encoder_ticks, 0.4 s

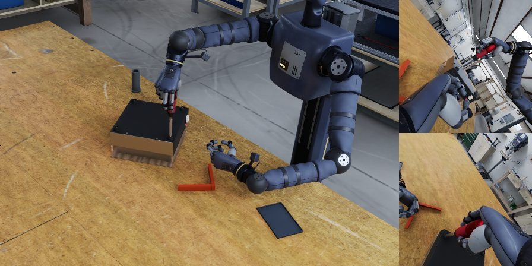R joints 85 15 -63 69 68 -80 10, 656 -19 257, -5 -8 -100, 78 62 -9, 22, tips 15 29 124, 24 66 125, 6 66 125, -10 43 56, -22 42 51. L joints 26 32 -31 75 140 -64 -2, 518 95 132, -45 -88 17, -89 46 0, 3, tips 18 -34 106, 18 -60 108, 6 -43 74, -10 -40 66, -21 -39 60. Torso joints 631. Base. Camera 1475 1273 1152, -49 -67 -55, -83 56 6
3014,2215,1330,2829,2825,1133,2161,22,15,29,124,24,66,125,6,66,125,-10,43,56,-22,42,51,2347,2407,1693,2900,3638,1324,2020,3,18,-34,106,18,-60,108,6,-43,74,-10,-40,66,-21,-39,60,631,0,0,2048

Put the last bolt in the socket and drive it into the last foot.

3016,2212,1331,2822,2825,1134,2158,6,17,51,116,22,56,122,6,57,122,-10,43,56,-21,41,52,2347,2408,1693,2901,3638,1324,2020,3,18,-34,106,18,-60,108,6,-43,74,-10,-40,66,-21,-39,59,631,0,0,2048
